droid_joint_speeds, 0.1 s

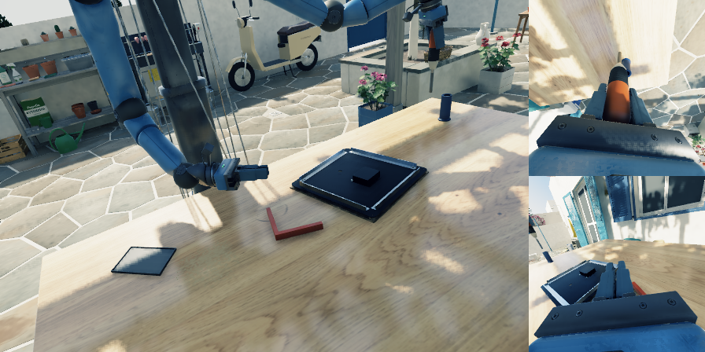R joints -13 -9 78 115 -42 58, 477 11 924, 63 77 0, 77 -63 0, 8. L joints 65 48 60 0 -94 0, 365 808 1079, 11 22 -97, -90 43 0, 38. Torso joints 776. Base. Camera 1183 -295 1342, -80 35 -49, 47 87 -16

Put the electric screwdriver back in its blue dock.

[0.11, -0.01, -0.01, -0.03, -0.12, 0.03, 0.91, -0.03, -0.12, 0.33, -0.02, -0.17, 0.02, 0.69, 0.000, 0.000, 0.187, 0.00]
